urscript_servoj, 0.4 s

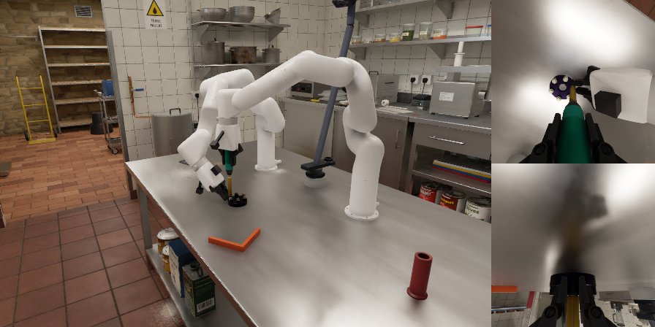R joints 2 32 17 115 38 57 43, 455 -65 35, -42 54 -73, -79 -61 0, 16. L joints 29 14 17 106 -4 60 75, 439 -45 192, 0 -1 -100, 46 -89 1, 32. Camera 1022 1076 584, -48 -82 -31, -86 51 -2
servoj([0.0319, 0.5578, 0.3039, 2.0065, 0.6566, 0.9976, 0.7534]) # right
rq_move(210) # right
servoj([0.5095, 0.2441, 0.2923, 1.8542, -0.0713, 1.0452, 1.3077]) # left
rq_move(163) # left

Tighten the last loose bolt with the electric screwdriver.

servoj([0.0315, 0.5572, 0.3030, 2.0066, 0.6561, 0.9972, 0.7517]) # right
rq_move(255) # right
servoj([0.5074, 0.2464, 0.2933, 1.8538, -0.0692, 1.0485, 1.2959]) # left
rq_move(255) # left
